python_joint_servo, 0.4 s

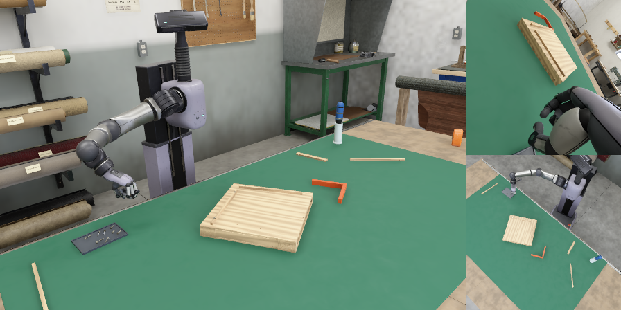R joints 133 108 62 64 -73 -83 -69, 316 -593 94, 0 0 -100, 89 46 0, 3, tips 14 28 91, 15 51 92, 5 37 62, -8 34 56. Torso joints 683. Base. Camera 1250 -1227 654, -57 74 -37, 80 59 -4
arm.servo_j([2.326, 1.880, 1.081, 1.120, -1.267, -1.450, -1.205])
arm.gripper.move(0.003)
arm.move_thumb(0.014, 0.028, 0.091)
arm.move_index(0.015, 0.051, 0.092)
arm.move_middle(0.005, 0.037, 0.062)
arm.move_ring(-0.008, 0.034, 0.056)
torso.move(0.683)
base.move(0.000, 0.000, 0.000)

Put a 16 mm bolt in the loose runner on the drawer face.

arm.servo_j([2.330, 1.870, 1.065, 1.094, -1.254, -1.448, -1.221])
base.move(-0.006, -0.021, 0.000)
